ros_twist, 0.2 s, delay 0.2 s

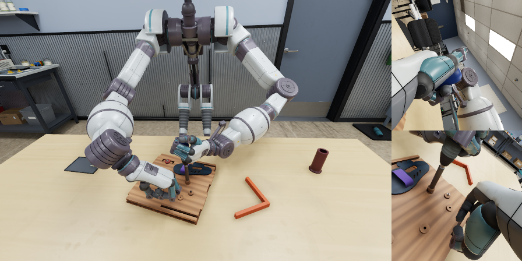R 862 -30 52, 1 -1 -100, 0 100 -1, 2, tips 24 42 133, 27 74 135, 8 54 93. L 759 -26 220, 0 -93 37, -100 -1 -2, 0, tips 87 -117 98, 31 -42 88, 7 -42 72. Base. Camera 1233 127 550, -85 -9 -52, -8 100 -3

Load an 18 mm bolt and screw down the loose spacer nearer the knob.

right_twist: {linear: {x: 0.000, y: 0.000, z: 0.000}, angular: {x: 0.00, y: 0.00, z: 0.00}}
right_gripper: {position: 0.001}
right_thumb: {thumb_x: 0.000, thumb_y: 0.000, thumb_z: 0.000}
right_index: {index_x: 0.000, index_y: 0.000, index_z: 0.000}
right_middle: {middle_x: 0.000, middle_y: 0.000, middle_z: 0.000}
left_twist: {linear: {x: 0.001, y: 0.000, z: -0.002}, angular: {x: 0.00, y: 0.00, z: 0.00}}
left_gripper: {position: 0.000}
left_thumb: {thumb_x: 0.000, thumb_y: 0.000, thumb_z: 0.000}
left_index: {index_x: 0.000, index_y: 0.000, index_z: 0.000}
left_middle: {middle_x: 0.000, middle_y: 0.000, middle_z: 0.000}
cmd_vel: {linear: {x: 0.000, y: 0.000}, angular: {z: 0.00}}
